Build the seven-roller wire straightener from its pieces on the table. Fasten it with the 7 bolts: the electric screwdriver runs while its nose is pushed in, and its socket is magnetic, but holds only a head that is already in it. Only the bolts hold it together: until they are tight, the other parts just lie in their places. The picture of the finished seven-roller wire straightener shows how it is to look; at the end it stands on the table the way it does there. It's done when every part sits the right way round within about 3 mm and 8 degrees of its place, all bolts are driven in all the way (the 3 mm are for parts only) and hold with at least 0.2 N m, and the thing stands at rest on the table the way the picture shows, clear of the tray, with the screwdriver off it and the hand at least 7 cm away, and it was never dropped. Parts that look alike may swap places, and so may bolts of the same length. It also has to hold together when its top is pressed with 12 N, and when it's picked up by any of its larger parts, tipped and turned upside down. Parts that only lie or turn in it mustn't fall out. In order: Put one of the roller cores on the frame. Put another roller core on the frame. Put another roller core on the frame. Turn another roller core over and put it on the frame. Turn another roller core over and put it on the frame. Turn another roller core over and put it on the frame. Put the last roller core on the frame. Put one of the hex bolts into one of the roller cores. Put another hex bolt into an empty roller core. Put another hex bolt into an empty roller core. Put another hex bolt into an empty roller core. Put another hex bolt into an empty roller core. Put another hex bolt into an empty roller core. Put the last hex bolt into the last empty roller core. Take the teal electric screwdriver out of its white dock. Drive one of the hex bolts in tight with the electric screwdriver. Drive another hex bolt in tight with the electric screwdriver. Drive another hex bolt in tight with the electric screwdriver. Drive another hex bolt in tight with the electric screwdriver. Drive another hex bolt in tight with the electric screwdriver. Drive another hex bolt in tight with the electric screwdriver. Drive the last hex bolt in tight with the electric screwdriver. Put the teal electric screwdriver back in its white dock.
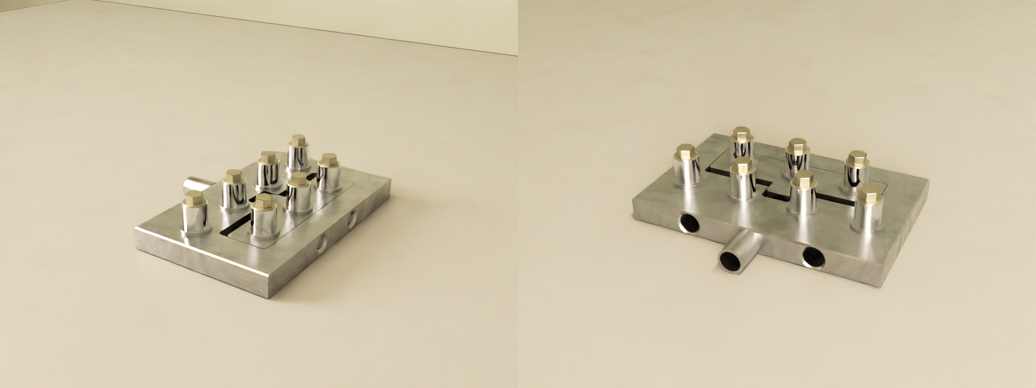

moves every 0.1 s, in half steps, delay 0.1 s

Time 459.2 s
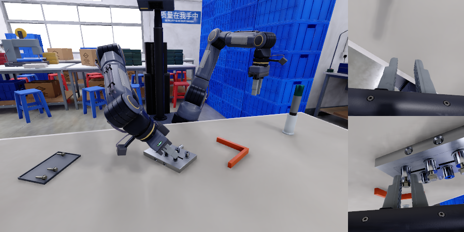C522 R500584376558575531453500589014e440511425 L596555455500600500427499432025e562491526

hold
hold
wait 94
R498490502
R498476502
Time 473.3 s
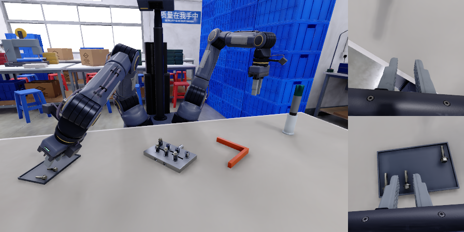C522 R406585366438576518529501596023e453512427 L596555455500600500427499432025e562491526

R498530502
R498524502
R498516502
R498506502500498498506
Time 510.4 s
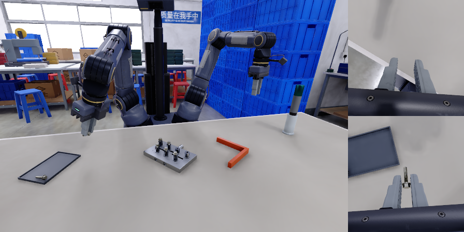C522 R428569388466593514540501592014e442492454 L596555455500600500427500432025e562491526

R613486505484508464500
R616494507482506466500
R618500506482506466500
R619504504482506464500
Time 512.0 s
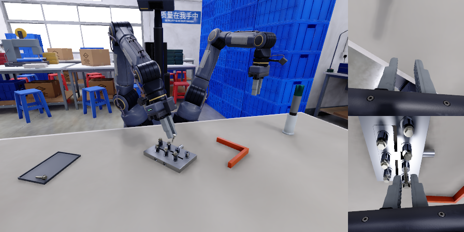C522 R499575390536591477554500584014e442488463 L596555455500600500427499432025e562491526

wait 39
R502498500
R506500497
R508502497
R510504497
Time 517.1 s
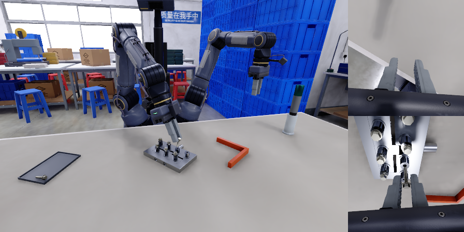C522 R503577387536591477553500584014e446490460 L596555455500600500427499432025e562491526

R500506500
hold
R500500502498500496500
R500498500495500493500
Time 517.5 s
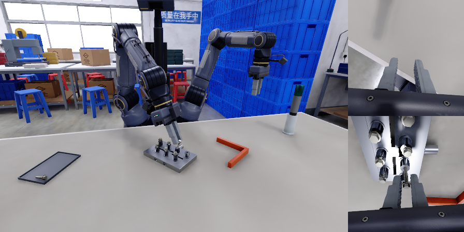C522 R503579387535591477553500585014e447490460 L596555455500600500427499432025e562491526

R498500500492500487500
R494502503490500483500
R492502503488500481500
R492500503488500481500
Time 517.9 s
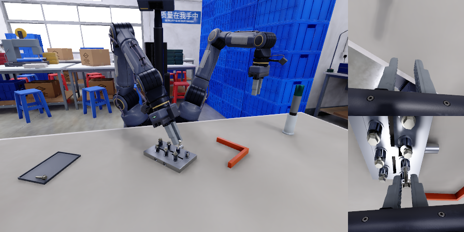C522 R503579387543586473553500585014e442489460 L596555455500600500427499432025e562491526

R495502505488500481500
R495502505490500483500
R495504505490500485500
R494504503
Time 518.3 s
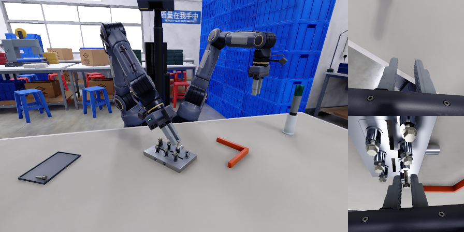C522 R502580388553578466553500585014e434489459 L596555455500600500427499432025e562491526

R496508502498500496500
R500508500
R500510500
R500508502
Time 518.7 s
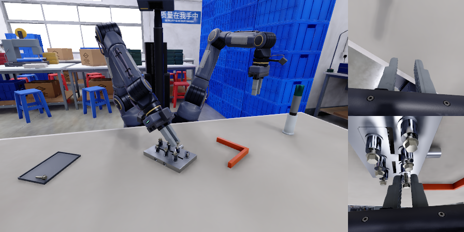C522 R502582388556574464553500584014e430490456 L596555455500600500427499432025e562491526

R498508502
R498508502
R498508502
hold
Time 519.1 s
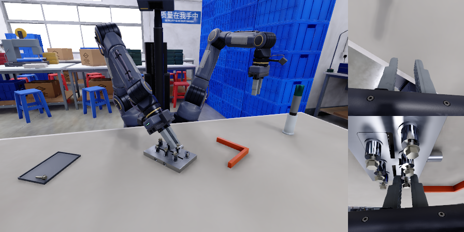C522 R502583388556574464553500585014e430491455 L596555455500600500427499432025e562491526

hold
R498500500
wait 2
R500500500500500500515
R500500500500500500506
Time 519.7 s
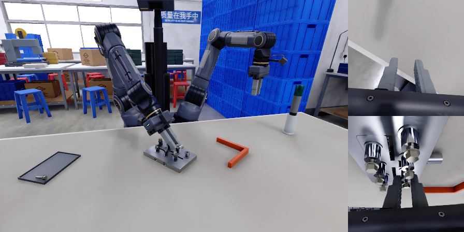C522 R502584388557574464553500585014e430491454 L596555455500600500427499432025e562491526

hold
R498500502
hold
hold
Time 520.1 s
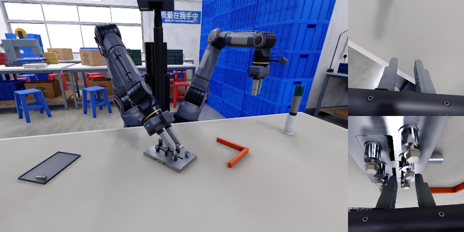C522 R502584388557574464553500585023e430491454 L596555455500600500427500432025e562491525

hold
hold
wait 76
R498488502
R498474500
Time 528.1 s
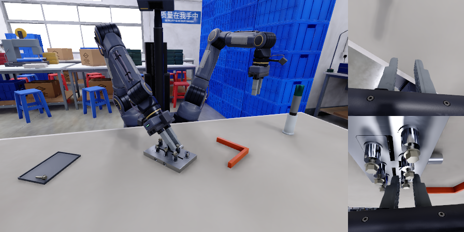C522 R502584388557574464553500585020e430491454 L596555455500600500427499432025e562491526

R494464499500500502500
R485460496503498506500
R469468492507496511500
R450486488512496519500
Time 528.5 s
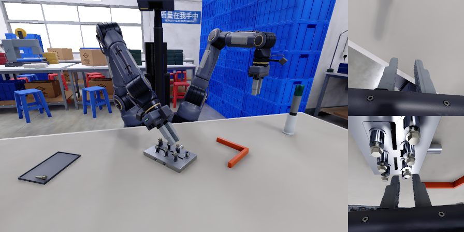C522 R501578387555576465553500585020e431489459 L596555455500600500427499432025e562491526

R425500481515494526500
R406508475518492532500
R394510470521492538500
R388508469521490540500
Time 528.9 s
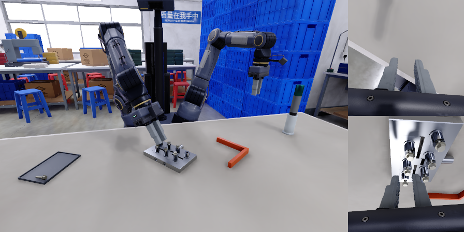C522 R487577383543587476549500587020e433489459 L596555455500600500427500432025e562491525

R390508469521490542500
R389508467521490544500
R389508467519490544500
R385508467519490542500
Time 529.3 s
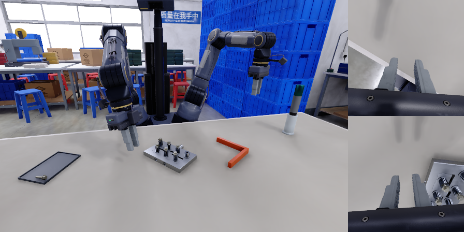C522 R464579376516598492543500590020e438492451 L596555455500600500427499432025e562491526

R383504465517490544500
R387502465517490544500
R389500465517490544500
R387502465515490545500
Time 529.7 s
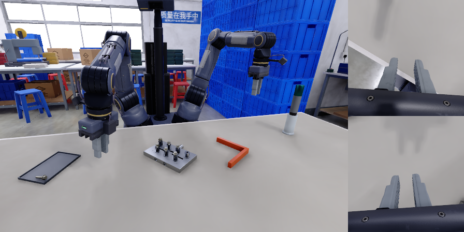C522 R440580369484599505536501593020e444500440 L596555455500600500427499432025e562491526

R385502465513490545500
R389502467513490543500
R402506469511490539500
R420512473508492533500
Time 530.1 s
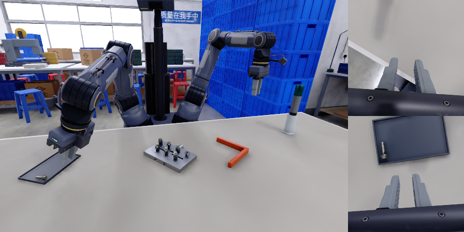C522 R417580361454588514530500595020e448510428 L596555455500600500427499432025e562491526

R444512482505494524500
R463510490504496516500
R479506494
hold
